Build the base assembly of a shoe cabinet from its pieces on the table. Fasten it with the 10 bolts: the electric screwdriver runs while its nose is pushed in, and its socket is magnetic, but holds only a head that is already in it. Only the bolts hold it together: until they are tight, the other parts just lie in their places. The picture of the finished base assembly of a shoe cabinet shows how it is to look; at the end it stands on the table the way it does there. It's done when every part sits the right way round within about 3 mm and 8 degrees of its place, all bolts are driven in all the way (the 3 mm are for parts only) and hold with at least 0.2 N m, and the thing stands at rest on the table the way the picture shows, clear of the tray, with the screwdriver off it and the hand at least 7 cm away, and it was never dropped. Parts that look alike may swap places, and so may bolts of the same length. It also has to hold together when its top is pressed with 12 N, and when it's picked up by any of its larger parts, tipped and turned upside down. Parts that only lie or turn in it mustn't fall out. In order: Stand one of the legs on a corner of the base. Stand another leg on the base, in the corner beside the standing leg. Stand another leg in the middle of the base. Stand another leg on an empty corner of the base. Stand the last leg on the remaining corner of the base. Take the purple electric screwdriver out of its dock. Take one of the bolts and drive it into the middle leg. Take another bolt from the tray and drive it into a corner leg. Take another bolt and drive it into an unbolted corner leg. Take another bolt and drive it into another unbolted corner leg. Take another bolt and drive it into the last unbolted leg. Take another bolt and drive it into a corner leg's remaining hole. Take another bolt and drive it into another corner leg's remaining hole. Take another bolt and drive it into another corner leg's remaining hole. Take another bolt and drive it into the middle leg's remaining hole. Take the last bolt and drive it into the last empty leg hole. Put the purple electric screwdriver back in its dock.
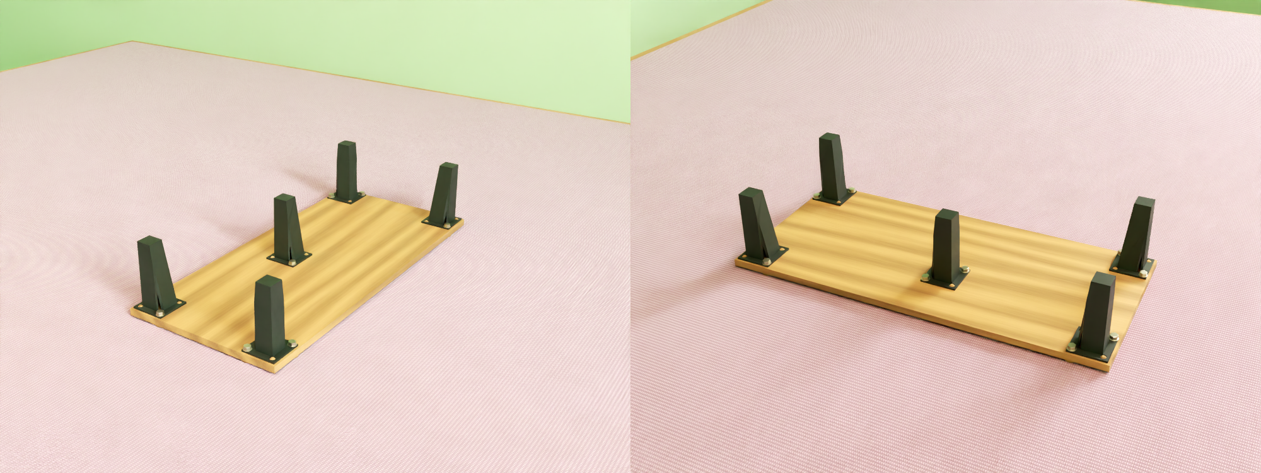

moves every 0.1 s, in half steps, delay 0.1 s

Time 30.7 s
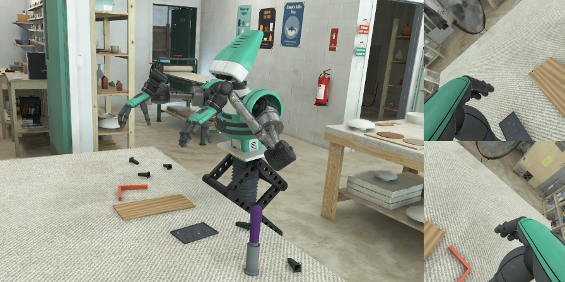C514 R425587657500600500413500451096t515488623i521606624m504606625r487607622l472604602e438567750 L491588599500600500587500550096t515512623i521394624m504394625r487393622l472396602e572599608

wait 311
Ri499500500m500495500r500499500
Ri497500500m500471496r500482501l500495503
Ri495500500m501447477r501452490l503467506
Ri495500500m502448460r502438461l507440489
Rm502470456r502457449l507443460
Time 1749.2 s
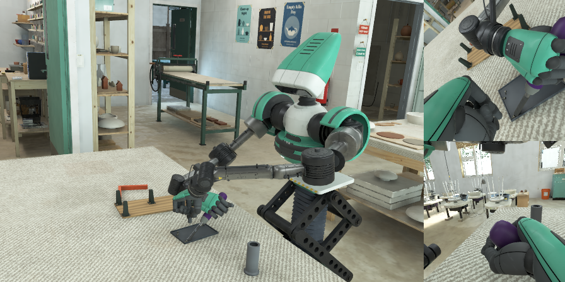C514 R526648580576564516546466418000t535563603i520535571m505536568r491533563l478532560e519619660 L490643551501600500560499420000t521456581i517452625m506457574r490460566l478461560e584581523

hold
hold
Rr499512492l500511490
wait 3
Rm501509488
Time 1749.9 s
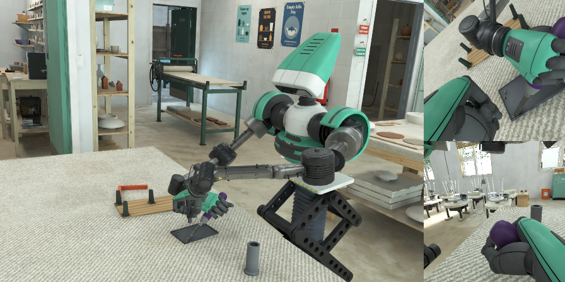C514 R526648580576564516546466418000t535563603i520535571m506536568r491533563l478532560e519619660 L490643551501600500560499420000t521456581i517452625m506457574r490460566l478461560e584581523

hold
Rl500510489
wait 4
Rr499511492
hold
hold
hold
Rl499510489
hold
hold
hold
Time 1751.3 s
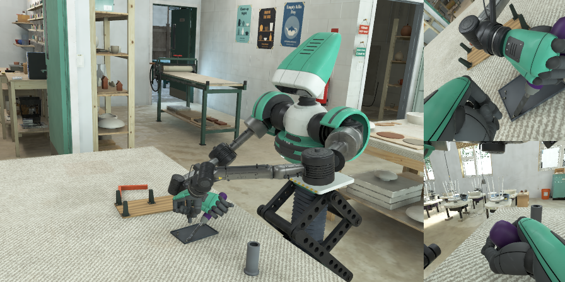C514 R526648580576564516546466418000t535563603i520535571m505536568r491533563l478532560e519619660 L490643551501600500560499420000t521456581i517452625m506456574r490460566l478461560e584581523

hold
Ri502510484
hold
hold
hold
Rl500510489
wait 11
R502494502
R506484506
R513482516498500502500
R527492533494502506500e500518556
R542508549492502512500
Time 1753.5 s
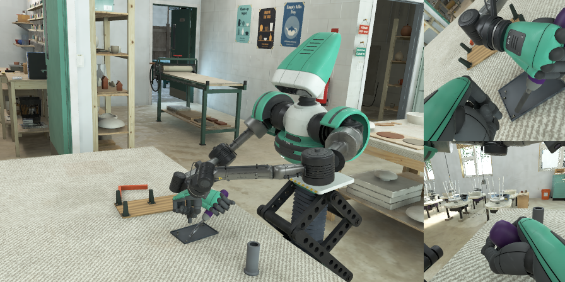C514 R528646583575565515546466418000t535563603i520535571m505536568r491533563l478532560e519621667 L490643551501600500560499420000t521456581i517452625m506457574r490460566l478461560e584581523

R552520562490502514500
R556526568489502516500
R556528570489502516500
R556526566488502514500
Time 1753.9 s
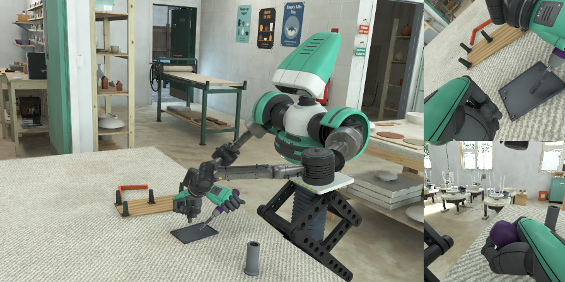C514 R538651594568573509548465420000t535563603i520535571m505536568r491533563l478532560e522626681 L490643551501600500560499420000t521456581i517452625m506457574r490460566l478461560e584581523

R550524560488502514500
R542520549488502512500
R529514535492502508500r498511492e514494550
R517508521496500506500
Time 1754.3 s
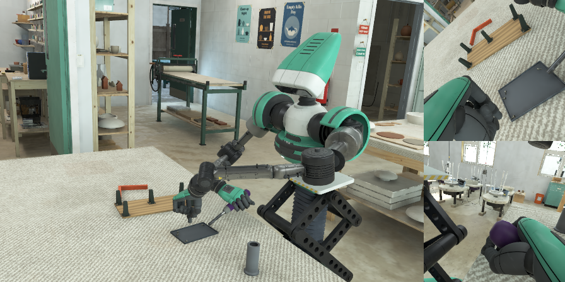C514 R548656605561579502550464421000t535563603i520535571m505536568r491533563l478532560e529628699 L490643551501600500560499420000t521456581i517452625m506456574r490460566l478461560e584581523

R506502510
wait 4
Rr499511492
hold
hold
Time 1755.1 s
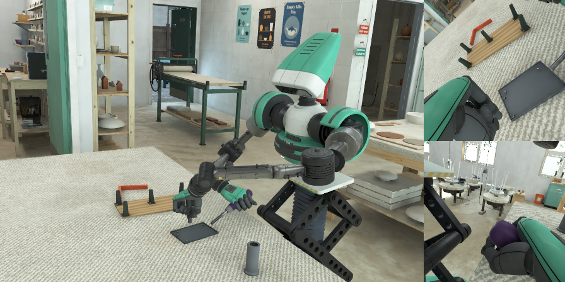C514 R549657607560580502551464422000t535563603i520535571m505536568r491533563l478532560e530627703 L490643551501600500560499420000t521456581i517452625m506457574r490460566l478461560e584581523

hold
hold
hold
hold
hold
hold
hold
hold
Rl500510488
hold
hold
Rr499512492
hold
hold
Rl500511489
hold
hold
hold
hold
Rm501509489
hold
hold
hold
hold
Ri502510483
hold
hold
hold
hold
hold
Rl500511490
hold
hold
hold
hold
hold
Rl499510489
hold
Ri501510484
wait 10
Ri502510483
hold
hold
hold
L500500500
L498508500
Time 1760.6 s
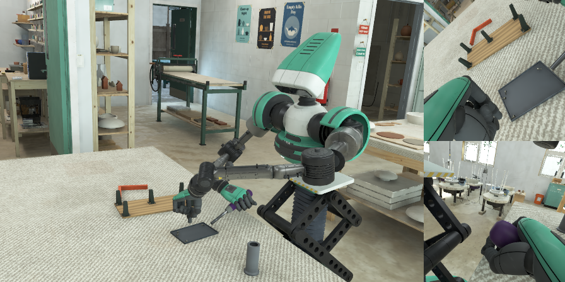C514 R549657607560580502551464422000t535563603i520535571m505536568r491533563l478532560e530627703 L490643551501600499560499420000t521456581i517452625m506457574r490460566l478461560e584581523

L492520502
L486542502
L482562501500498502500
Rl500510488 L482566501
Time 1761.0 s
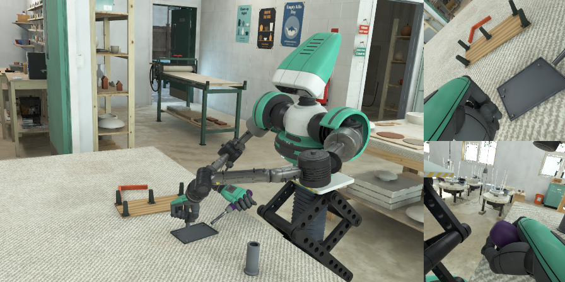C514 R549657607560580502551464422000t535563603i520535571m505536568r491533563l478532560e530627703 L488652551501600500560499420000t521456581i517452625m506457574r490460566l478461560e581586526

L486558500
L494540502
L500526504
L502512506
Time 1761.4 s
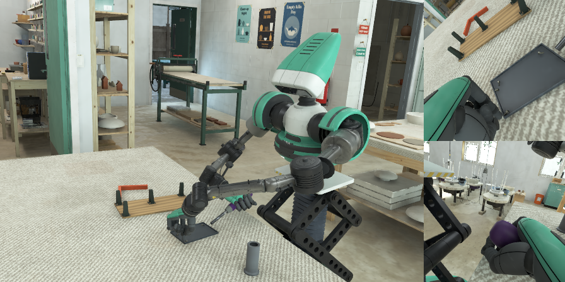C514 R549657607560580502551464422000t535563603i520535571m505536568r491533563l478532559e530627703 L486661551501600500561499421000t521456581i517452625m506456574r490460566l478461560e579591529

L506506508
L510500510e508492492
L510500512i500501500
Ri502510484 L510500510
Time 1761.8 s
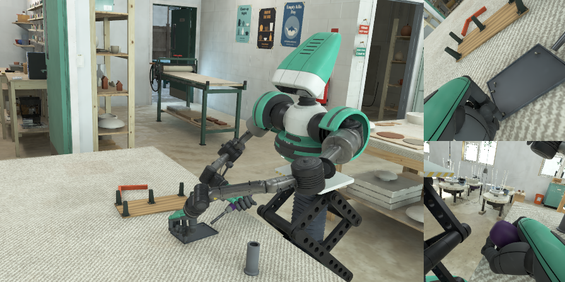C514 R549657607560580502551464422000t535563603i520535571m505536568r491533563l478532559e530627703 L487662553501600500561499421000t521456581i517452625m506457574r490460566l478461560e580591529

L510502508
Rl500511489 L508500508i500499500
L508500510
R500498500 L508500510
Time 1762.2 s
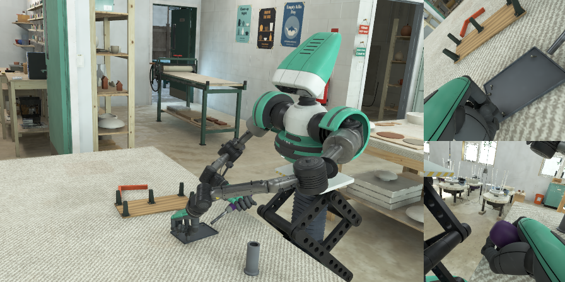C514 R549657607560580502551464422000t535563603i520535571m505536568r491533563l478532559e530626703 L489662555500600500561499421000t521456581i518454624m506457574r490460566l478461560e581590527

L508500508i500498501
L508500506i500498501
L506498506
L504498506
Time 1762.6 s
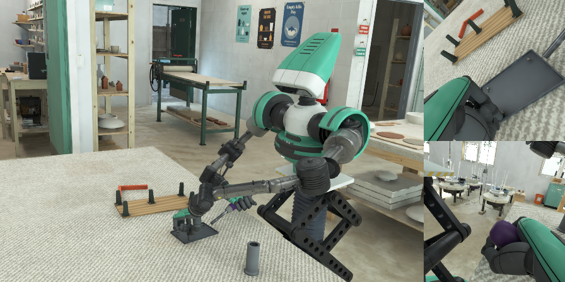C514 R549657607560580502551464422000t535563603i520535571m505536568r491533563l478532559e530626703 L491662556500600500561499421000t521456581i518453624m506457574r490460566l478461560e582590526

L504498506
hold
L500496500
L498490498
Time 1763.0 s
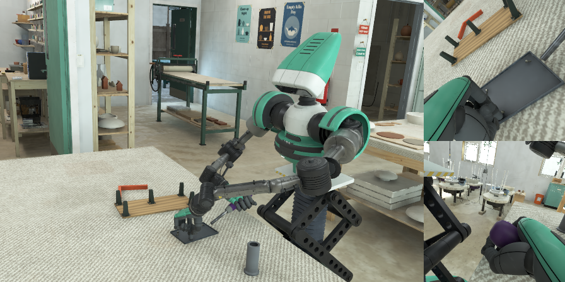C514 R549657607560580502551464422000t535563603i520535571m505536568r491533563l478532559e530626703 L491662557500600500561499421000t521456581i518452624m506457574r490460566l478461560e583590526

L498480496
L498462492
L498442486
L499432480e508464486
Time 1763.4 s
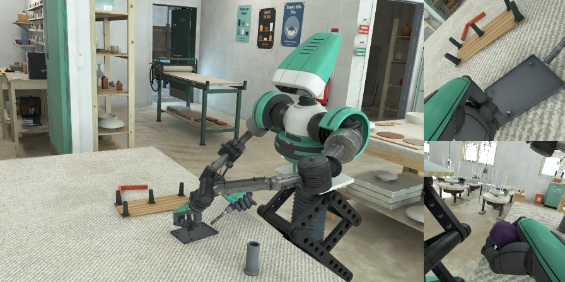C514 R549657607560580502551464422000t535563603i520535571m505536568r491533563l478532559e530626703 L490655555500600500561500421000t521456581i518452624m506457574r490460566l478461560e584587524

L503430476
Rl500510490 L503446480
L500468488
L500486494
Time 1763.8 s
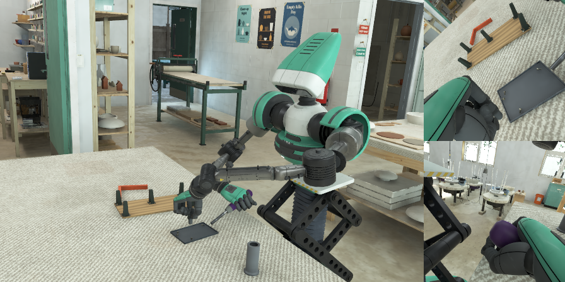C514 R549657607560580502551464422000t535563603i520535571m505536568r491533563l478532560e530627703 L491644551500600500561499421000t521456581i518452624m506457574r490460566l478461560e585582522

hold
hold
hold
Rl499510489
hold
hold
hold
hold
Rr498511492
hold
hold
hold
Rl500510489
hold
hold
Rm502509489
hold
hold
Rr499512492
hold
hold
hold
Rm501509489
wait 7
Rl501511489
hold
hold
hold
hold
Ri501510483r499511492l499510489
hold
hold
hold
hold
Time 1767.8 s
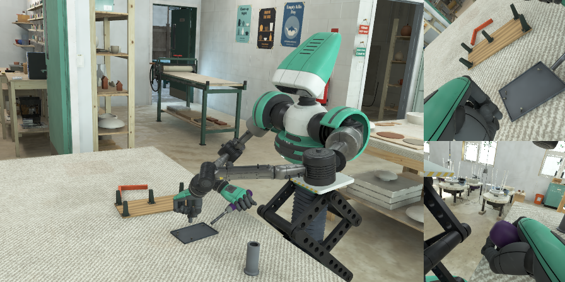C514 R549657607560580502551464422000t535563603i520535571m505536568r491533563l478532560e530627703 L491643551500600500561499421000t521456581i518452624m506457574r490460566l478461560e585582522

hold
hold
hold
hold
hold
hold
hold
Ri502510484m501509488
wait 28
Ri502510483
hold
hold
hold
hold
hold
hold
hold
hold
hold
hold
hold
hold
hold
hold
hold
hold
hold
hold
hold
hold
Rm500509489
hold
hold
Rm501509489
hold
hold
hold
hold
Ri502510484
L500506502
L500516504
L502536512
Rm502509489 L503558520
L503568524498498500500
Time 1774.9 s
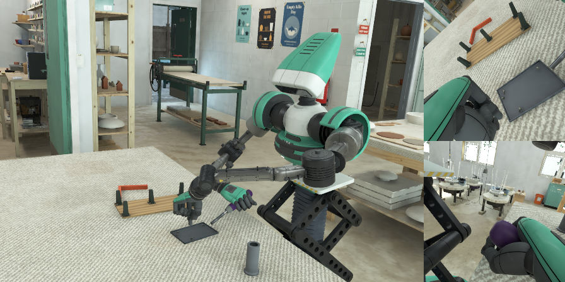C514 R549657607560580502551464422000t535563603i520535571m505536568r491533563l478532560e530627703 L491649553501600500561499421000t521456581i518452624m506457574r490460566l478461560e584585523

L501562518e490522512
L500546510
L500532506
L502520506
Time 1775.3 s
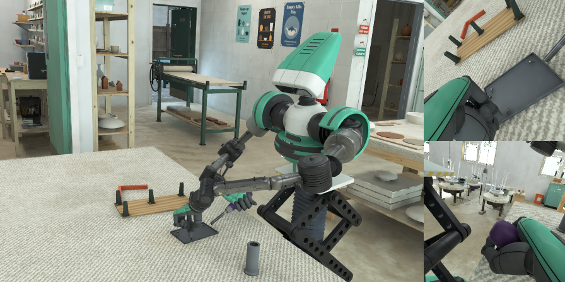C514 R549657607560580502551464422000t535563603i520535571m506536568r491533563l478532560e530626703 L491659556501600499562499421000t521456581i518452624m506457574r490460566l478461560e583588525

L502506510
L504500514
Rm501509489 L504498514
Rl499510488 L504500512
